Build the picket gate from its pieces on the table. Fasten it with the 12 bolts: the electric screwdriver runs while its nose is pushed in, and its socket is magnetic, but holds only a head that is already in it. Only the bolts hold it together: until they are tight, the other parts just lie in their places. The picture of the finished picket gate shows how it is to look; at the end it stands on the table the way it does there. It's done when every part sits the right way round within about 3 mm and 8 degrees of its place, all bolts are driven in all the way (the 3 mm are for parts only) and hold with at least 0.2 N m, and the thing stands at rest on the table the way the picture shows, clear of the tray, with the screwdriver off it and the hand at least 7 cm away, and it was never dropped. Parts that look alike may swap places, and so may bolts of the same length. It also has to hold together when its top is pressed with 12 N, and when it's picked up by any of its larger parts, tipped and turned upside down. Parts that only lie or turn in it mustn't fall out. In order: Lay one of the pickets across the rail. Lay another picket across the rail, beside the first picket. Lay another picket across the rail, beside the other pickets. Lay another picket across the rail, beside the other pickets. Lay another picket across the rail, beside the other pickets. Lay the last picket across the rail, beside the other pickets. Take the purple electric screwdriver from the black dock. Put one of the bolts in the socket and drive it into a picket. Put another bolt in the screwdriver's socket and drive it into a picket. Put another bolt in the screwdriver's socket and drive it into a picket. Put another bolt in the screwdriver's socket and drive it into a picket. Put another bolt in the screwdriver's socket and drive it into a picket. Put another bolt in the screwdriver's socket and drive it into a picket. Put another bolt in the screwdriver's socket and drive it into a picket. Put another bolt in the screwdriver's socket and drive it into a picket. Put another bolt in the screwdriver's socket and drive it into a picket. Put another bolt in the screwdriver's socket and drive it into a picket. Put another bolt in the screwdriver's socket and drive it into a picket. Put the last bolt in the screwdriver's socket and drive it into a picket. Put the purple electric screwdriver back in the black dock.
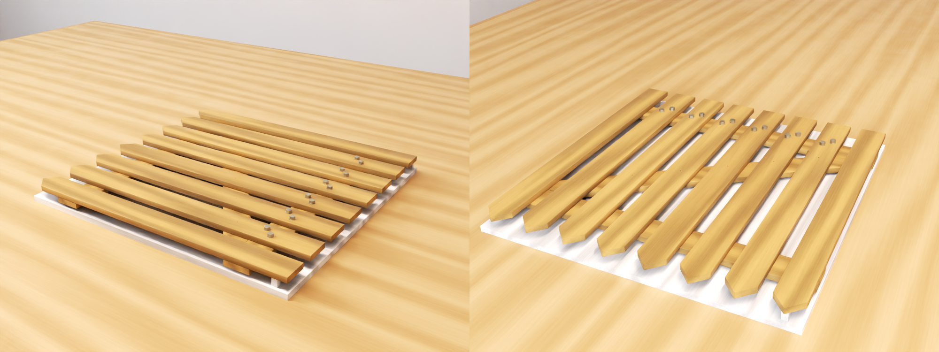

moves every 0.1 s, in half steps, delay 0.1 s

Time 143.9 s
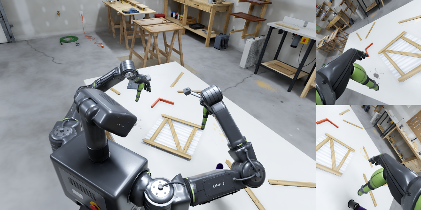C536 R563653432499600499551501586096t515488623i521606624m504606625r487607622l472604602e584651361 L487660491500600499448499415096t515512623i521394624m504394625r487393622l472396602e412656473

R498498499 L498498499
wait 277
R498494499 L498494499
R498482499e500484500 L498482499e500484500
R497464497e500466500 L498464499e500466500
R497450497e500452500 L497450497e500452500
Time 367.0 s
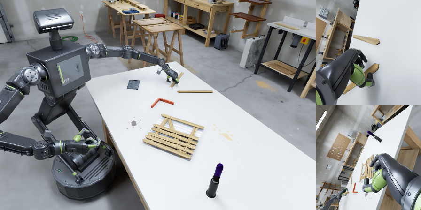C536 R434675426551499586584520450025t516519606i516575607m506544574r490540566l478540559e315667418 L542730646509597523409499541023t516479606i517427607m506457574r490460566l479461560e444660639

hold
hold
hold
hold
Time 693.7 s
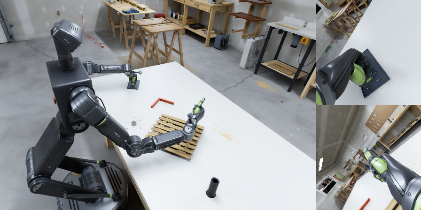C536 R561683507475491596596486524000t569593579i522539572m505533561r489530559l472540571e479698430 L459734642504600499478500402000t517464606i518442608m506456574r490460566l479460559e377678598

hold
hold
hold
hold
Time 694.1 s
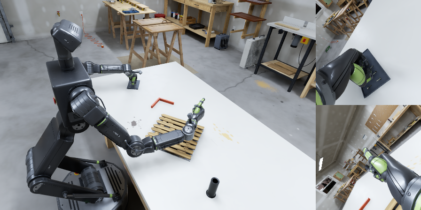C536 R561683507475491596596486524000t569593579i522539572m505533561r489530559l472540571e479698430 L459734642504600499478500402000t517464606i518442608m506456574r490460566l479460559e377678598

Rl500500498
Ri500501495r500502496l500500498
hold
R498510496
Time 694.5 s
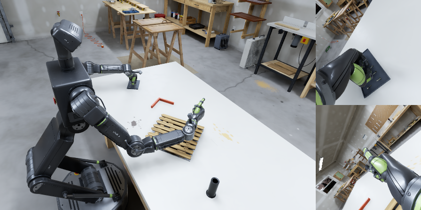C536 R562683507475491596596486524000t569593579i522539571m506532560r489530559l473540571e479698430 L459734642504600499479500402000t517464606i518442608m506456574r490460566l479460559e377678598

hold
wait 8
L501498498
L504500498
L505502497
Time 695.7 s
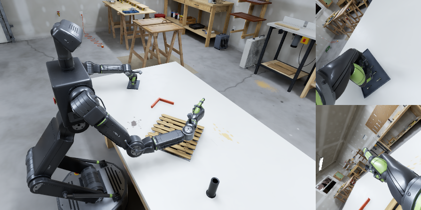C536 R561683507475491596596486524000t569593579i522539571m506532560r489530558l473539571e479698430 L459734643504600499479500402000t517464606i518442608m506456574r490460566l479460559e377678597

L504506498
L503508497
L501508496
L500508497
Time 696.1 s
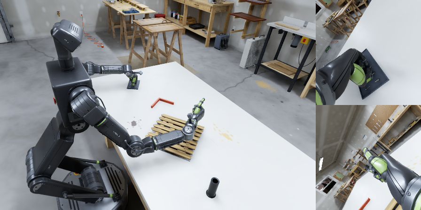C536 R561683507475491596596486524000t569593579i522539571m506532560r489530558l473539571e479698430 L460736642505600499478500402000t517464606i518442608m506456574r490460566l479460559e378679597

L500508500
L501506498
L500498497i500499501
hold
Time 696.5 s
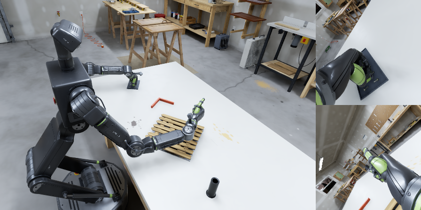C536 R561683506475491596596486524000t569593579i522539571m506532560r489530558l473539571e479698430 L460737643505600499479500402000t517464606i519443607m506456574r490460566l479460559e379679597

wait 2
Li499499501
hold
Li499498502
hold
L500502497
hold
L500504497
Lt500496500i500505500
hold
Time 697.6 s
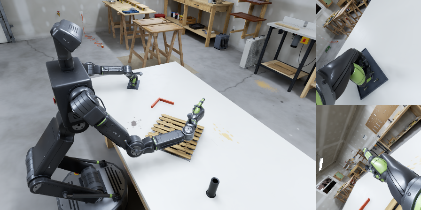C536 R561683506475491596596486524000t569593579i522539571m506532560r489530558l473539571e479698430 L460737642505600499479500402000t517463606i518442608m506456574r490460566l479460559e378679597

L500506497i501505500
Lt500497500i500504500
Lt500501500i500501500
Lt500498499i500502499m500500499r500500498l500500499
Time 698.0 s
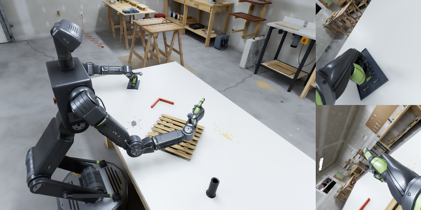C536 R561683506475491596596486524000t569593579i522539571m506532560r489530558l473539571e479698430 L460737643505600499479500402000t517460606i519447608m506456574r490460566l479460559e379679597

Lt501496497i501504497m500500497r500500497l500500497
R500512497 Lt501495497i501505498r500500497l501500497
Lm500500497r500500497
L501506496m500500497r500500497l501499498
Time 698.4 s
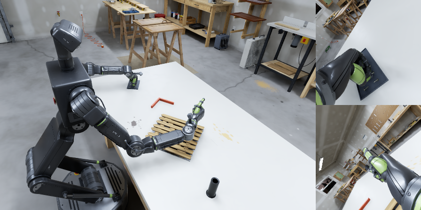C536 R561683506475491596596486524000t569593579i522539571m506532560r489530558l473539571e479698430 L460737643505600499479500402000t518460605i519447607m506456572r490460564l479460557e379680597

Lt500497499i500503499m500500497r500500497l500500498
Lm500500497r500500497l500500498
Lm500500497r500499497l500500498
Lm500500497
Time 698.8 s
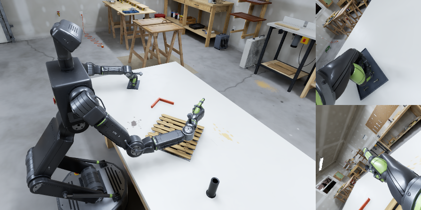C536 R561683506475491596596485524000t569593579i522539571m506532560r489530558l473539571e479698430 L460737643505600499479500402000t518460605i519447607m506456568r490460560l479460554e379680596

Lt501496498i501504498m500500497l500499498
Lt500496498r499499498
L498500496t500497499i500503499m500499498
L499492494t500498499i500502499r500499499
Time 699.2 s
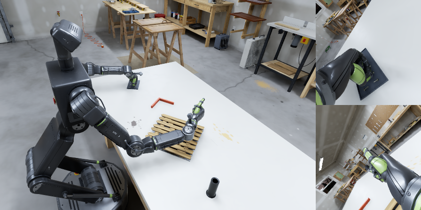C536 R561683506475491596596485524000t569593579i522539571m506532560r489530558l473539571e479698430 L460737643505600499479500402000t518460605i519447607m507456565r490459558l479459552e379680596

R500510497 L500486497t500499500m500499500
L501482498m500501502r500499501l500500501
L501484498i500501500r500500502
Lm500501502l500500502
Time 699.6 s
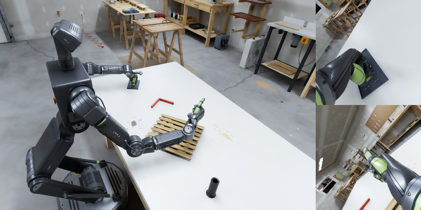C536 R561683507475491596596486524000t569593579i522539571m506532560r489530558l473539571e479698430 L460735642504600499479500402000t518460605i519447607m507456565r490458557l478459552e378679597

Lm500500502r500501502l501501502
Lm500500502
Lm500500502
Lm500500502r500500501l500500501
hold
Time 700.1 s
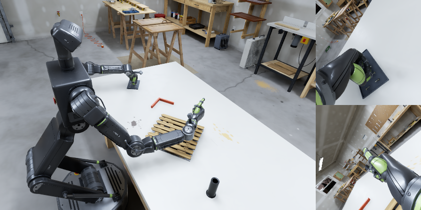C536 R561683507475491596596486524000t569593579i522539571m506532560r489530558l473539571e479698430 L460734642504600499479500402000t518460606i519447607m507456568r490459561l479460555e378679597

Lr500500501
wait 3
Lm500500501
hold
hold
R500504497
R499482494
R501462493
R499466494
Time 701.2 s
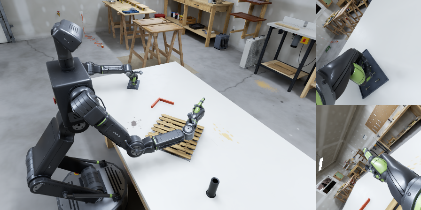C536 R562681506475491596596487524000t569593579i522539571m505532560r489530558l473539571e479698429 L460735642504600499478500402000t518460606i519447607m507456569r490459561l479460555e378679597

hold
R497494497
R497494497
hold
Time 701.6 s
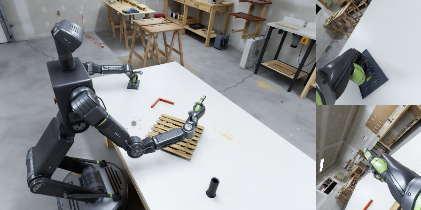C536 R562678506475490596596487524000t569593579i522539571m505532560r489530558l473539571e480698429 L460734642504600499478500402000t518460606i519447607m507456569r490459561l479460555e378679597

L498498499
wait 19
Li500502499
hold
hold
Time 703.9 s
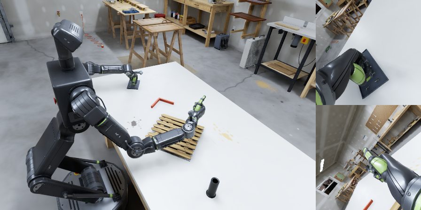C536 R562678506475489596596487524000t569593579i522539571m505532560r489530558l473539571e479698429 L460735642504600499478500402000t518460606i519447607m507456569r490459561l479460555e378679597

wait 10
Lt499500500
hold
hold
Lt500499500
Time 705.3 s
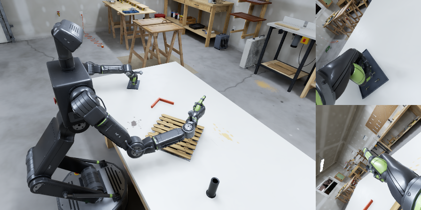C536 R562678506475489596596487524000t569593579i522539571m505532560r489530558l473539571e479698429 L460735642504600499479500402000t517460606i519447607m507456569r490459561l479460555e378679597

hold
hold
hold
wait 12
Lt501499500
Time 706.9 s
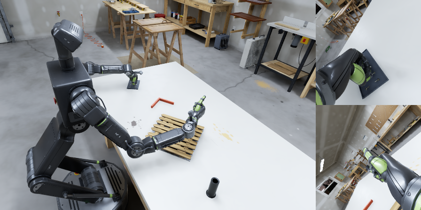C536 R562678506475489596596487524000t569593579i522539571m505532560r489530558l473539571e479698429 L460735642504600499478500402000t517460606i519447608m507456569r490459561l479460555e378679597

hold
hold
hold
hold
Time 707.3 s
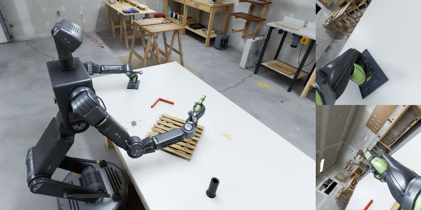C536 R562678506475489596596487524000t569593579i522539571m505532560r489530558l473539571e479698429 L460735642504600499479500402000t518460606i519447608m507456569r490459561l479460555e378679597

hold
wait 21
Lt499499499
hold
hold
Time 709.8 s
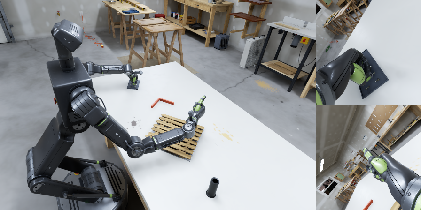C536 R562678506475489596596487524000t569593579i522539571m505532560r489530558l473539571e479698429 L460735642504600499478500402000t517460606i519447608m507456569r490459561l479460555e378679597

hold
Lt500499500
hold
hold
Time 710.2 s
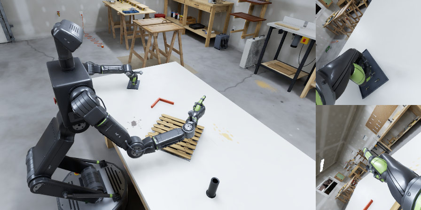C536 R562678506475489596596487524000t569593579i522539571m505532560r489530558l473539571e479698429 L460735642504600499479500402000t517460606i519447608m507456569r490459561l479460555e378679597

hold
hold
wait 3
R500498497
hold
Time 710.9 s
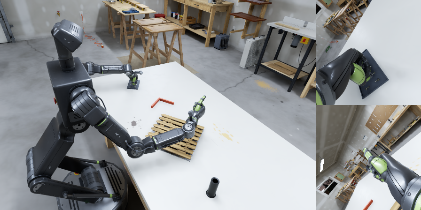C536 R562678506475489596596487524000t569593579i522539571m505532560r489530558l473539571e479698429 L460735642504600499479500402000t517460606i519447608m507456569r490459561l479460555e378679597

R500498497
R497500497
R497502497
R498502499
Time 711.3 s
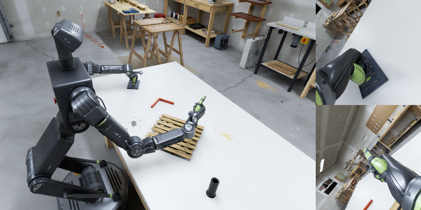C536 R562679506475489596596487524000t569593579i522539571m505532560r489530558l473539571e479698429 L460735642504600499478500402000t517460606i519447608m507456569r490459561l479460555e378679597

R498502499
R498500499 Lt501498499
hold
R498498499
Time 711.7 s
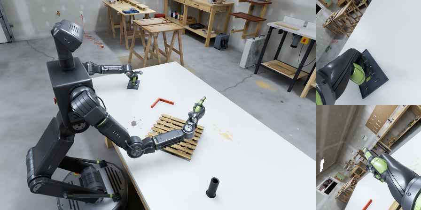C536 R562679506475489596596487524000t569593579i522539571m505532560r489530558l473539571e479698429 L460735642504600499479500402000t518460606i519447608m507456569r490459561l479460555e378679597

Lt500499499
hold
hold
hold
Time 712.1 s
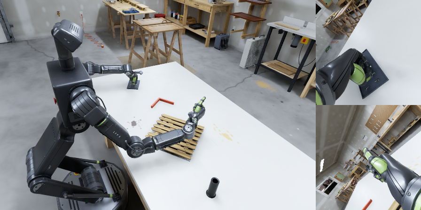C536 R562680506475489596596487524000t569593579i522539571m505532560r489530558l473539571e479698429 L460735642504600499479500402000t518460606i519447607m507456569r490459561l479460555e378679597

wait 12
R500500497
R500502497
R500502497
hold
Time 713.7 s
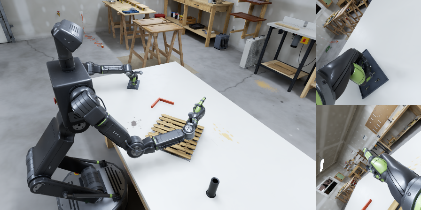C536 R562680506475489596596487524000t569593579i522539571m505532560r489530558l473539571e479698429 L460735642504600499478500402000t518460606i519447607m507456569r490459561l479460555e378679597

hold
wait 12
R498500499
R499504502
R499508502
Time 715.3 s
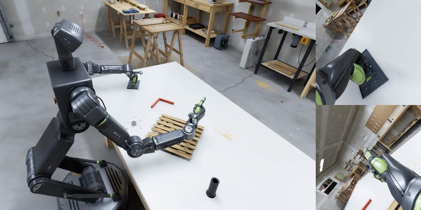C536 R562681506475489596596487524000t569593579i522539571m505532560r489530558l473539571e479698430 L460735642504600499478500402000t518460606i519447607m507456569r490459561l479460555e378679597

R500510500
R498496499
hold
Rl500500498
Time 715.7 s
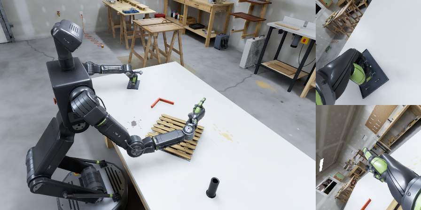C536 R562682506475490596596487524000t569593579i522539571m505532560r489530558l473539571e479698430 L460735642504600499479500402000t518460606i519447607m507456569r490459561l479460555e378679597

hold
hold
hold
hold
R498498499
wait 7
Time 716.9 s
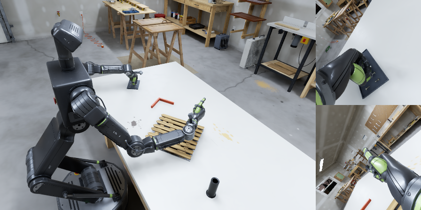C536 R562682506475490596596487524000t569593579i522539571m505532560r489530558l473539570e479698430 L460735642504600499479500402000t518460606i519447607m507456569r490459561l479460555e378679597

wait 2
R498500499
R500504500
R500508500
hold
R497508500
hold
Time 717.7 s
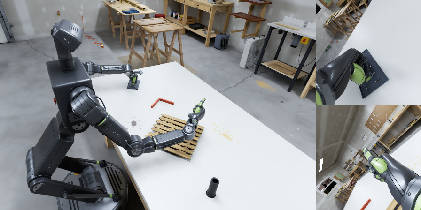C536 R562682506475490596596487524000t569593579i522539571m505532560r489530558l473539570e479698431 L460735642504600499479500402000t518460606i519447607m507456569r490459561l479460555e378679597

R498508499
Rl500500498
Rr499502496
hold
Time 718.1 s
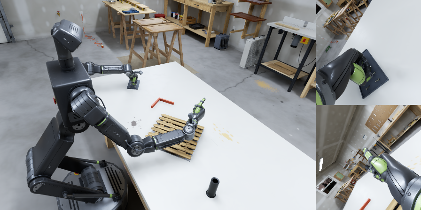C536 R562683507475491596596486524000t569593579i522539571m506532560r489530558l473539570e479698431 L460735642504600499479500402000t518460606i519447607m507456569r490459561l479460555e378679597

Re494506521
R498508499
R498510499
hold
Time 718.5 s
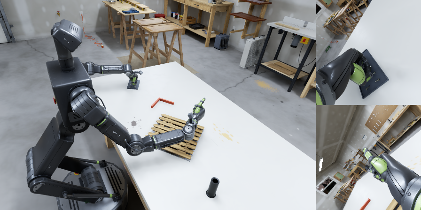C536 R562683507475491596596486524000t569593579i522539571m506532560r489530558l473539570e479698433 L460735642504600499479500402000t518460606i519447607m507456569r490459561l479460555e378679597

hold
hold
R498510499
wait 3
R498506496
R499486494
R499462494
R499464494
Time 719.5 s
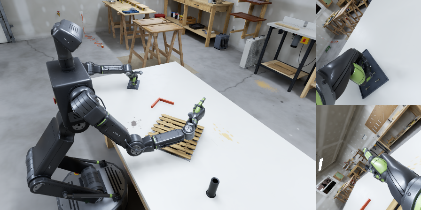C536 R562680506475490596596487524000t569593579i522539571m505532560r489530558l473539570e479698432 L460735642504600499478500402000t518460606i519447607m507456569r490459561l479460555e378679597

R497476495
hold
hold
hold
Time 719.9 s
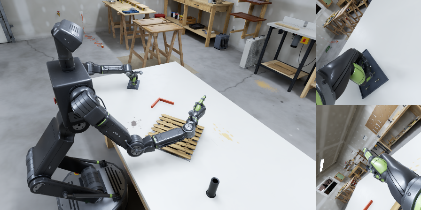C536 R562678506475489596596487524000t569593579i522539571m505532560r489530558l473539570e479698431 L460735642504600499478500402000t518460606i519447607m507456569r490459561l479460555e378679597

hold
R498496499
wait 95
R497494500 L498496499500500497500
R493488502 L498496496499502492500
R485482509498496499500 L498494493497506485500
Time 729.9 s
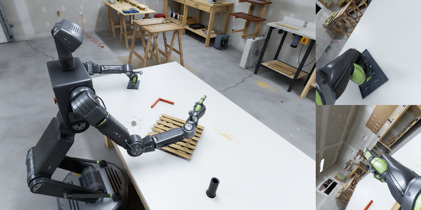C536 R562677506475489596596487524000t569593579i522539571m505532560r489530558l473539570e479698431 L460734642506600499478500402000t518460606i519447607m507456569r490459561l479460555e377679597

R475474515498494499500 L499492492495508475500
R467468522500494500500 L499492489493510468500
R460468527500492500500 L500490487492510465500
R457468530500490500500 L500490487491510464500
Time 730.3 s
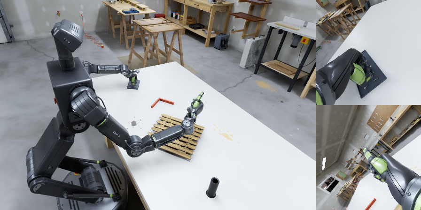C536 R557673509472489595595487527000t569593579i522539571m505532560r489530558l473539570e478699431 L461734641522598495473501404000t518460606i519447607m507456569r490459561l479460555e370678597

R459470528498492499500 L503492487489512466500
R459470528498492499500 L504492485489512466500
R457470527500490500500 L503492484488510464500
R457470527500490500500 L503494484488510464500
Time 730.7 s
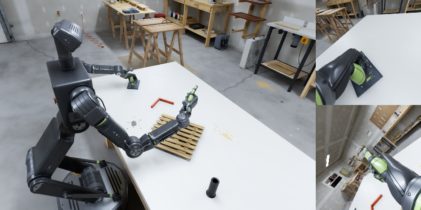C536 R547666517465490593593487534000t569593579i522539571m505532560r489530558l473539570e477700430 L463732637548586484465502406000t518460606i519447607m507456569r490459561l479460555e359677596

R459470528498492499500 L504492485488510464500
R459468528498492499500 L508492481487510466500
R459468528500492500500 L508492478487508466500
R457468527500492500500 L509490476485508467500
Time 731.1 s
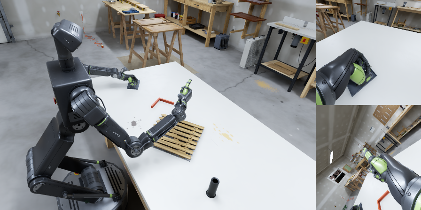C536 R539661522460490591591487539000t569593579i522539571m505532560r489530558l473539570e477700431 L465730634564572474459503409000t518460606i519447607m507456569r490459561l479460555e355676596

R457470527500490500500e509494502 L509490474484506469500
R460470527498490499500 L509486474484502469500
R460470527498492499500 L511486465481502469500
R457470527500492500500 L518484453478502469500
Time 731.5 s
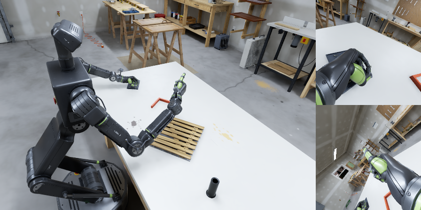C536 R530655529454490588588487545000t569593579i522539571m505532560r489530558l473539570e479699431 L468728629578551464457503410000t518460606i519447607m507456569r490459561l479460555e357670600

R457470527500492500500 L524480442477498471500
R457468527500492497500 L527480432476494475500
R457466527500490497500 L527476426478490479500e486566457
R460470527500492500500 L528474425481488482500
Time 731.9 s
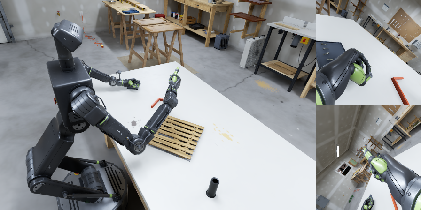C536 R519648536448490585585486551000t569593579i522539571m505532560r489530558l473539570e480697435 L474723615588525459459496409000t518460606i519447607m507456569r490459561l479460555e356679595

R465474523500494500500 L525476432485486487500e493554461
R467476522500494500500 L525476435488486490500
R465474523498492499500 L528474425490486490500t500499500
R461470525498490499500 L531472412492484488500
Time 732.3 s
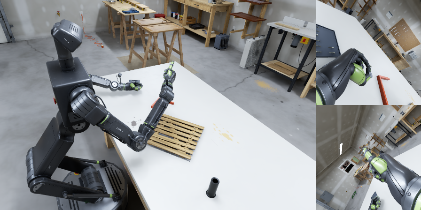C536 R513644541444489582583487555000t569593579i522539571m505532560r489530558l473539570e481696438 L479718603593513465466490406000t518460606i519447607m507456569r490459561l479460555e356686590

R457468527498490499500 L533472403495482488500
R456468529500492500500 L534470401497482485500
R456468529500492500500 L537468401500484482500
R457470527498492499500 L536470403502486481500
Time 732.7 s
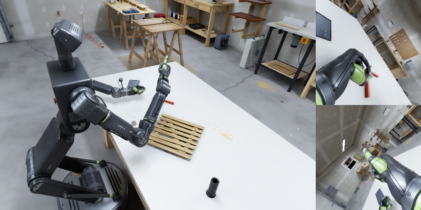C536 R504638547438489578579487561000t569593579i522539571m505532560r489530558l473539570e483694443 L486712584597503477478488403000t518460606i519447607m507456569r490459561l479460555e363695584

R457468527498492499500e512482523 L536470400505488478500
R457468527500492500500e521474512 L534470399506490477500
R458470525501492498500 L533472403506492477500
R463472524500492497500 L532472410508492478500
